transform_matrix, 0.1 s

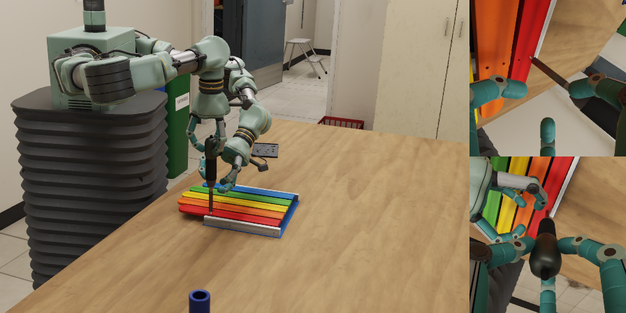R 418 -283 978, 0 7 -100, -33 -94 -6, 28, tips 0 -25 144, 18 10 143, -18 11 143. L 423 -235 857, -38 -71 -59, 63 -67 40, 50, tips 0 33 134, 28 -17 134, -28 -16 133. Base. Camera 621 -1565 1421, -10 94 -34, 99 12 2
right matrix: 0.943 -0.331 -0.005 0.418 -0.330 -0.941 0.068 -0.283 -0.027 -0.063 -0.998 0.978; gripper: 0.028; thumb: 0.000 -0.025 0.144; index: 0.018 0.010 0.143; middle: -0.018 0.011 0.143
left matrix: 0.678 0.628 -0.383 0.423 0.216 -0.668 -0.712 -0.235 -0.703 0.400 -0.588 0.857; gripper: 0.050; thumb: 0.000 0.033 0.134; index: 0.028 -0.017 0.134; middle: -0.028 -0.016 0.133
base: 0.000 0.000 0.000

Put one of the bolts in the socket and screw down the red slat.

right matrix: 0.944 -0.331 0.002 0.417 -0.331 -0.943 0.035 -0.274 -0.010 -0.033 -0.999 0.977; gripper: 0.013; thumb: -0.001 -0.011 0.138; index: 0.004 0.001 0.135; middle: 0.000 0.000 0.132
left matrix: 0.678 0.627 -0.383 0.423 0.216 -0.668 -0.712 -0.235 -0.703 0.400 -0.588 0.857; middle: -0.029 -0.016 0.133
